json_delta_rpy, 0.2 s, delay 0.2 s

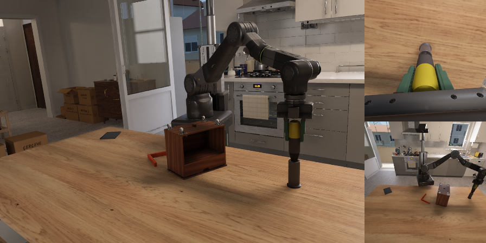R 498 551 180, 0 0 -100, 0 100 0, 38. Base. Camera 1569 683 503, -86 -45 -23, -45 89 -7

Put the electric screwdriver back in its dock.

{"arm": {"position": {"x": 0.2, "y": 0.3, "z": -3.3}, "grip": 0.01}}
